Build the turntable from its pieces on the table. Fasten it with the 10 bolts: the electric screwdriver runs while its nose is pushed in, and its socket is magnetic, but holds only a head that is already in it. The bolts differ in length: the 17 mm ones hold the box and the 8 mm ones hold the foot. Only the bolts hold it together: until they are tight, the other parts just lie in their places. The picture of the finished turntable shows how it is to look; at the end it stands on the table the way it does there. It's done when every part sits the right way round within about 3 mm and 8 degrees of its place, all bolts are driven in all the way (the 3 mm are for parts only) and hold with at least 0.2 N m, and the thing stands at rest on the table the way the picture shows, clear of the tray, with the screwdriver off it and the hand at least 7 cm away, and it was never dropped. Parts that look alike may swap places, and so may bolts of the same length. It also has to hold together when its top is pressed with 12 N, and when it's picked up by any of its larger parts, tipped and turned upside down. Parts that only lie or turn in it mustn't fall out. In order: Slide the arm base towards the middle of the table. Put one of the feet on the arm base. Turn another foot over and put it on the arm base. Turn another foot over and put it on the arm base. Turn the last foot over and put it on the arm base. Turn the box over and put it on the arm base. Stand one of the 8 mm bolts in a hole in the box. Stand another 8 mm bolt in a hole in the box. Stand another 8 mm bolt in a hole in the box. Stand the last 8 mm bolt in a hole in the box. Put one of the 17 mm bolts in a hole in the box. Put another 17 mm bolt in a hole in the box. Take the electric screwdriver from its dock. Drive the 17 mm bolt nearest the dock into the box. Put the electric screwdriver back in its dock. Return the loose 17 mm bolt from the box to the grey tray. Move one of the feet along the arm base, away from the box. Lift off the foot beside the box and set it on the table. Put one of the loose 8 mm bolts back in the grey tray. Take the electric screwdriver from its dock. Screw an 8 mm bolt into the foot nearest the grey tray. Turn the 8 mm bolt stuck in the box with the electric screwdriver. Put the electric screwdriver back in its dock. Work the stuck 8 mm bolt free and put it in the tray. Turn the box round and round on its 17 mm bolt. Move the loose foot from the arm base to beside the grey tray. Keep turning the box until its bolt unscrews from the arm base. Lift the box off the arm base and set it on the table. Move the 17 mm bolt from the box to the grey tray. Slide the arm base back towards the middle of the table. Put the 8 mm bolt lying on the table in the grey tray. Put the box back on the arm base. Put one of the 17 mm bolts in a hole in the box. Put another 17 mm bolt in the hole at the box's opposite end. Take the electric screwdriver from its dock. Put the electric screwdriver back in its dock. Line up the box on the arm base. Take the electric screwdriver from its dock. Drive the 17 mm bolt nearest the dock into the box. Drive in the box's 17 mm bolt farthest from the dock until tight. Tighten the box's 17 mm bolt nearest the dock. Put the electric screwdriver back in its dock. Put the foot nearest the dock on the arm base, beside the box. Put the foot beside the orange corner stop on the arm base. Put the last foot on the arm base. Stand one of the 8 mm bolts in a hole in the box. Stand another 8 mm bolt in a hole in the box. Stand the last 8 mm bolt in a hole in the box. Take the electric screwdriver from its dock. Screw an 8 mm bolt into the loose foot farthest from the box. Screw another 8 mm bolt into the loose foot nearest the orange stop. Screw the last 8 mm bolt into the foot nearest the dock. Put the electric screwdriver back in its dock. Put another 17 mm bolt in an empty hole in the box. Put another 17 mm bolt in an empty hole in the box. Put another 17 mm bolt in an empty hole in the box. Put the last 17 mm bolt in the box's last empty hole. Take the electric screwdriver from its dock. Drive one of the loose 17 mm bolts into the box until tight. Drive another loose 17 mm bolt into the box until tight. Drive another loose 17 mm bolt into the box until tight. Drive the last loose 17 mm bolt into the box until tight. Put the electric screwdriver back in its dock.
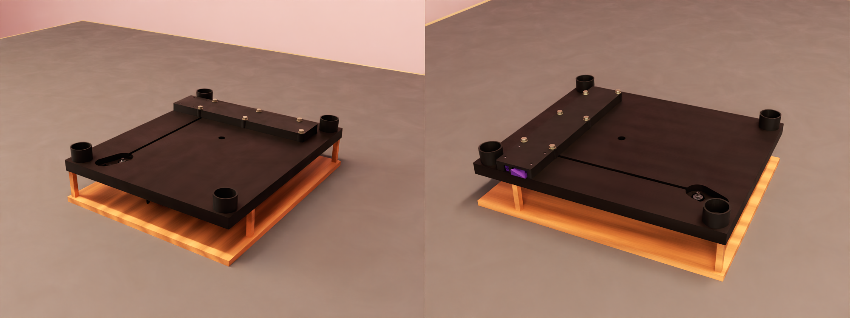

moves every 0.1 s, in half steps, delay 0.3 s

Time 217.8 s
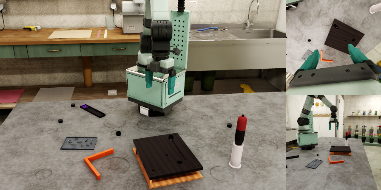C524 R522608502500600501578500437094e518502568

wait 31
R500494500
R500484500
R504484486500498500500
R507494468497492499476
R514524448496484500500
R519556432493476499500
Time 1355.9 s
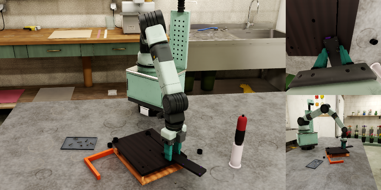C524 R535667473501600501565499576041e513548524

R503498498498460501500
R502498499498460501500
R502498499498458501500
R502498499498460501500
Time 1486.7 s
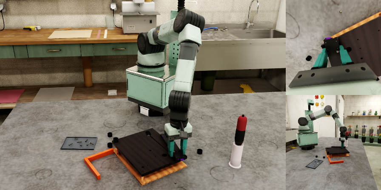C524 R539667477500600501404500474041e551549532

hold
hold
hold
hold
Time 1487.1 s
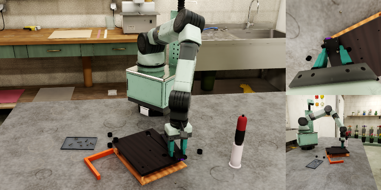C524 R539667477500600501404500474041e551549532

R500500500500496500500
R498500501500490500500
R498500501500482500500
R497500502500474500500
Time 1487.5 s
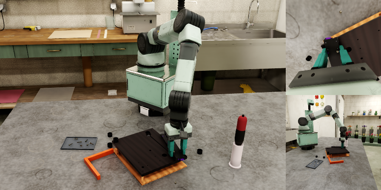C524 R539667477500600501404500473041e551548532

R497500502498462501500
R495498503498450501500
R495498503500448500500
R495498503500450500500
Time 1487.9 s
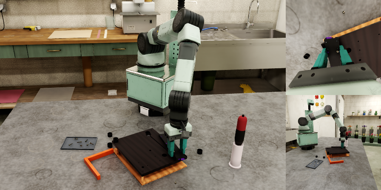C524 R539667478499600501412500453041e550548531

R495498503500452500500
R495500503500450500500e472490495
R495500503500450500500
R495500503500450500500
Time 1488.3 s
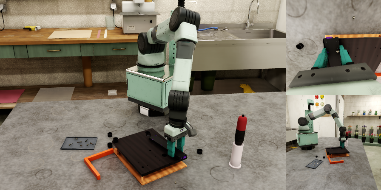C524 R538667478500600501431500428041e545545531

R495500503500450500500
R494500501500450500500
R494500501500450500500
R494500501500450500500
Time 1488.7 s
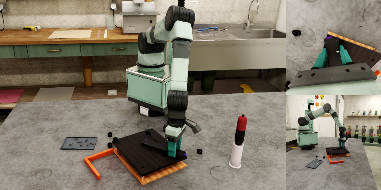C524 R537667479500600500466500406041e540544530

R494500501501450502500
R496500500503452501500
R495500498502450499500
R495500498500450500500
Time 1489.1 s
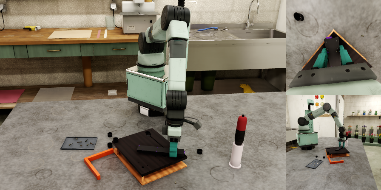C524 R535667479499600500501500400041e536543529

R495500498500450500500
R495500498500450500500
R496500497500450500500
R496500497501450502500
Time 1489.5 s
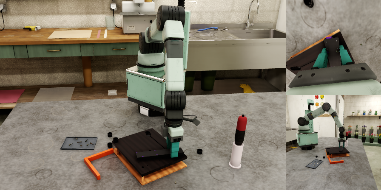C524 R534667478500600500536500407041e531543528

R496500497501450502500
R496500497500450500500
R498500497502450499500
R498500497502450499500
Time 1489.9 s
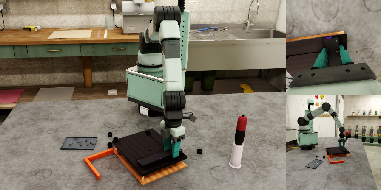C524 R534667478500600500563500422041e527543527

R498500497500450500500
R500500496500450500500
R500500496500450500500
R500500496500450500500
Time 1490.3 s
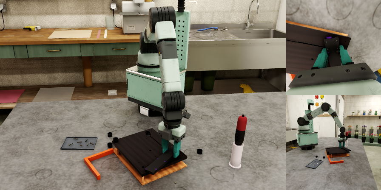C524 R533667477500600500587500450041e523544526

R500500496500452500500
R500500496500450500500
R502500495500450500500
R502500495500450500500
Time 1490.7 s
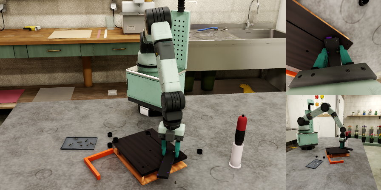C524 R533667475500600500599500488041e519545525

R502500495500450500500
R502498495500452500500
R503498496500452500500
R503498496500450500500
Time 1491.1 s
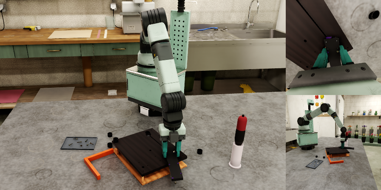C524 R533667474501600500598499520041e515546525

R503498496500450500500
R504498495500450500500
R504498495500452500500
R504498495500450500500
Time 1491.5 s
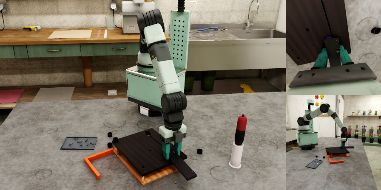C524 R534667473501600500583499556041e512548524

R504498495500450500500
R505498497500450500500
R506498499500450500500
R506498499500450500500
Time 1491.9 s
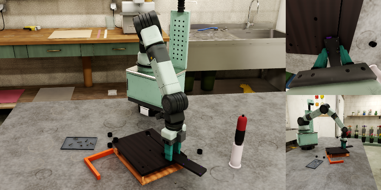C524 R535667473501600501561499579041e509549523

R506498499500450500500
R506498499500450500500
R507498501500450500500
R505498502500450500500e480510497
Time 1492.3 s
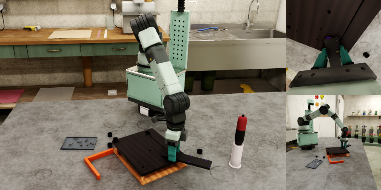C524 R536667472500600501524499597041e507551523

R506498503502450499500
R505498502502450499500
R505498502499450498500
R506498503499450498500
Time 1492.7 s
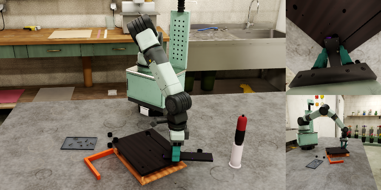C524 R537667473500600501493499600041e503553522

R507498505500452500500
R505498504500450500500
R505498504500450500500
R505498504500452500500
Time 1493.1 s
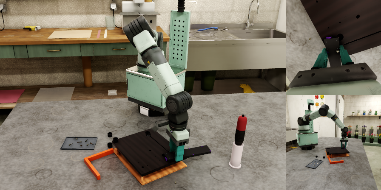C524 R538667473500600501454499589041e501555522

R505500504500450500500
R505500504502450499500
R504500507502450499500
R503500505500452500500
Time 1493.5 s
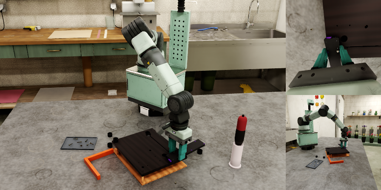C524 R539667474499600501429499570041e499556522

R503498505500452500500
R503498505500450500500
R503498505499450498500
R501498506499450498500
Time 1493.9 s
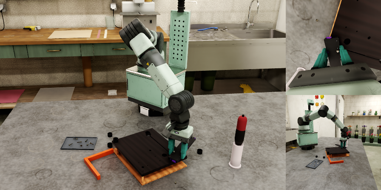C524 R540667475499600502407498536041e497557522

R501498506502450499500
R501498506502450499500
R500498504500454500500
R500498504500462500500
